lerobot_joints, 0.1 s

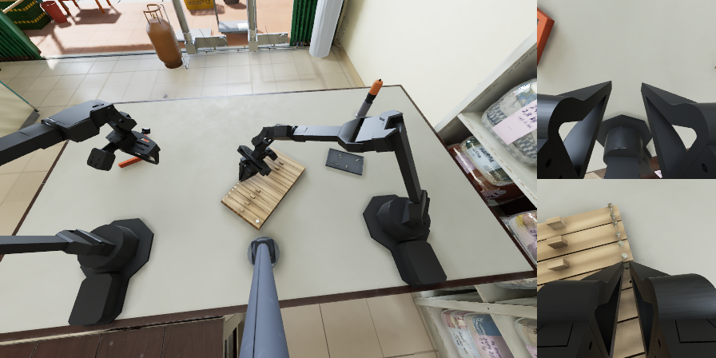R joints 55 41 76 49 58 -96, 273 57 33, -40 55 -74, 81 58 0, 6. L joints 28 -14 120 0 74 -1, 302 342 149, 1 0 -100, -48 -88 -1, 34. Head -6 60. Camera -94 -7 652, 50 -5 -87, -10 -100 0
{"right_j1.pos": 54.8, "right_j2.pos": 40.5, "right_j3.pos": 76.1, "right_j4.pos": 48.9, "right_j5.pos": 58.2, "right_j6.pos": -95.8, "right_grip.pos": 9, "left_j1.pos": 28.2, "left_j2.pos": -14.3, "left_j3.pos": 119.8, "left_j4.pos": -0.4, "left_j5.pos": 74.1, "left_j6.pos": -0.6, "left_grip.pos": 51, "pan.pos": -5.6, "tilt.pos": 60.0}

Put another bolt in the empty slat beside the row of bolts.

{"right_j1.pos": 54.8, "right_j2.pos": 40.5, "right_j3.pos": 76.1, "right_j4.pos": 48.9, "right_j5.pos": 58.2, "right_j6.pos": -95.8, "right_grip.pos": 2, "left_j1.pos": 28.2, "left_j2.pos": -14.3, "left_j3.pos": 119.8, "left_j4.pos": -0.4, "left_j5.pos": 74.1, "left_j6.pos": -0.6, "left_grip.pos": 51, "pan.pos": -5.6, "tilt.pos": 60.0}
